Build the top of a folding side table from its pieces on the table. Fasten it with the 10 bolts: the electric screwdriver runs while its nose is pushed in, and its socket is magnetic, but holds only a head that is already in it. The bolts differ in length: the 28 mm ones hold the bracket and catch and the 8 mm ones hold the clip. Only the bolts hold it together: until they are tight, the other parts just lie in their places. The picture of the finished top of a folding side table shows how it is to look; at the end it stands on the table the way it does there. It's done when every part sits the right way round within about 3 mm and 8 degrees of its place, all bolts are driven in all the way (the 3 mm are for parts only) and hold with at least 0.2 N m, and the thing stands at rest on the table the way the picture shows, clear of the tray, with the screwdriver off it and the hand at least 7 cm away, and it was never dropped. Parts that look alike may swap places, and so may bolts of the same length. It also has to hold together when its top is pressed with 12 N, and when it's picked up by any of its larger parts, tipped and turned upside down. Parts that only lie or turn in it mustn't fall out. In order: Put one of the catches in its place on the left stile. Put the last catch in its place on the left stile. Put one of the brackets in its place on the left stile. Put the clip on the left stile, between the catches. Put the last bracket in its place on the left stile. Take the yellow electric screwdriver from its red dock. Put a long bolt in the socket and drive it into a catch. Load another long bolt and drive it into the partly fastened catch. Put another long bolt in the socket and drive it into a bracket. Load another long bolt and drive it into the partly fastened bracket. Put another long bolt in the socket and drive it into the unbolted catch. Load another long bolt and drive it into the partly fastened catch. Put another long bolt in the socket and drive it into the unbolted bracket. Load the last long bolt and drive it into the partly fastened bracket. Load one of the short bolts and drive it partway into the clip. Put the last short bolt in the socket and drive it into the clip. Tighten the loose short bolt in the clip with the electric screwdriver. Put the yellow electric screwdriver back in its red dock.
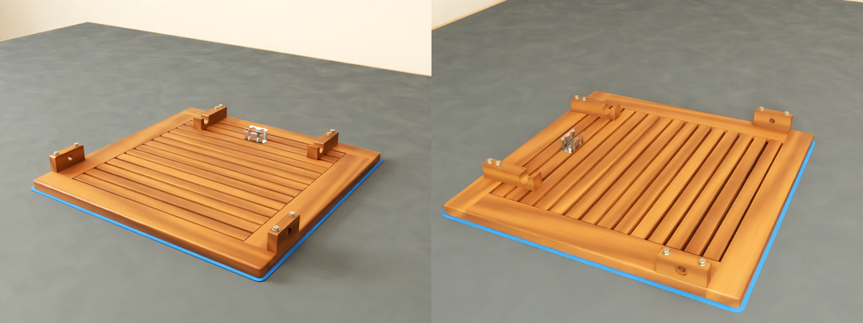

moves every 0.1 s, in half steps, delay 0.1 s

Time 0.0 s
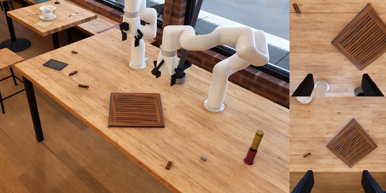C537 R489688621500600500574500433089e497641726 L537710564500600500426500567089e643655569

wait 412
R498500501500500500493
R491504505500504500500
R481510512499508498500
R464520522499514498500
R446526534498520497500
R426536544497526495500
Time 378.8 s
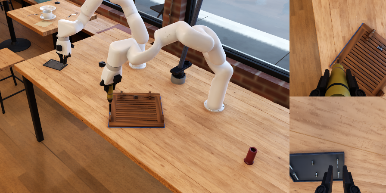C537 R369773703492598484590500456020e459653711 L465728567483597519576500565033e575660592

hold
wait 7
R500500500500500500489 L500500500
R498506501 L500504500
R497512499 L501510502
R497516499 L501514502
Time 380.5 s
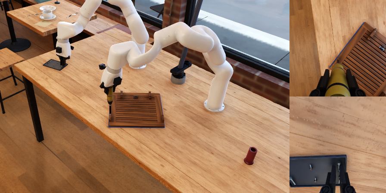C537 R368777702492598484590500456008e457655710 L465732567483597519576500565033e575660592

R497502502 L500500500
R497504502 L500502500
R498504501
R500502500
hold
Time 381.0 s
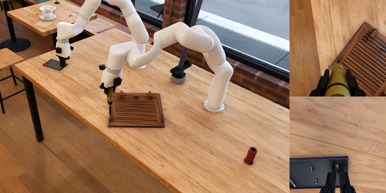C537 R367778703492598484590500456008e456656710 L465732567483597519576500565033e574660592

hold
R500502500500500500495
hold
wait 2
R500502500
hold
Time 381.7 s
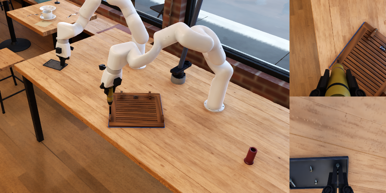C537 R367778703492598484590500456002e456656710 L465732567483597519576500565033e574660592

hold
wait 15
R500498500
R502486499 L500504500
R502468499500498500500 L501508502
R501444497500492500500 L501512502
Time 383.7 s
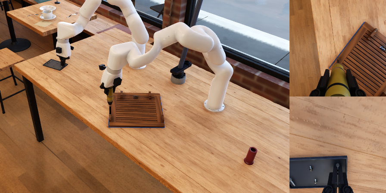C537 R368776703492598484590500456002e456656710 L465732567483597519576500565033e574660592

R506434494500482500500 L501514502
R515442486501464502500
R526462477501446502500 L502512499
R533478473501436502500
R531478474499432503500
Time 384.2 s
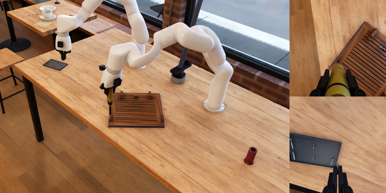C537 R372763699496598483599502485002e464650712 L465733567483597519576500565033e574660592

R533482470498430504500
R532484471496432505500
R531482474496430505500 L500510500
R531482474495430503500 L500512500
R533484470493432504500
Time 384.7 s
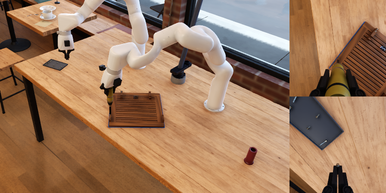C537 R380758692503598480588507546002e470647714 L464733567483597519576500565033e574660591

R532482468491430505500
R532482471493430507500
R529482470493432507500
R532482471490430506500
R533484470487432506500
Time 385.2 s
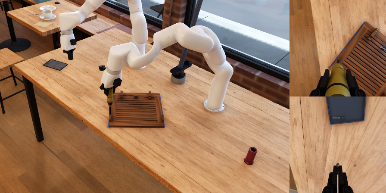C537 R388754684511597478544515589002e474645714 L464733567483597519576500565033e574661591

R532486471486432508500
R534490467486432508500
R532488468486434508500 L500512500
R535488469484432508500
R533492470484432508500
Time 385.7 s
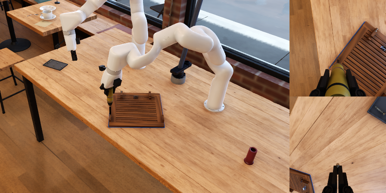C537 R396750676518595475484528594002e478644714 L464734567483597519576500565033e574661591

R532494471482434509500
R533494470480434510500 L503512501
R536494471480432510500
R536496471480434510500
R535498469479436511500
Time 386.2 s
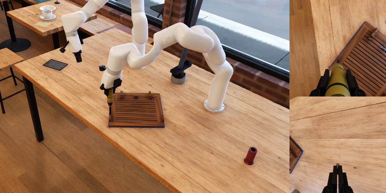C537 R405748669526592472431538562002e481644714 L465734567483597519576500565033e574660591

R533500470477436512500
R533500470476436510500
R535498469474436511500
R535498469472436512500
R532500468472438512500
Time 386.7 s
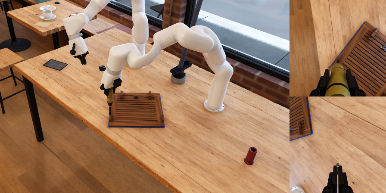C537 R414748661533589470407536505002e482643713 L465734567483597519576500565033e574660591

R534502467472438512500
R535504469471438513500
R533504470471440513500 L500510500
R533504470471442513500 L500512500
R531502474472446512500
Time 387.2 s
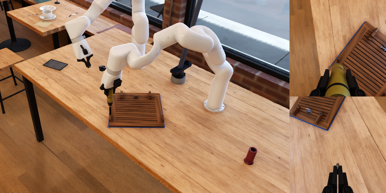C537 R423748652540586468417519447002e483643712 L464734567483597519576500565033e574660591

R527502479476456510500
R520500483480466510500
R513502490487478506500
R505500492493488504500
R502500496
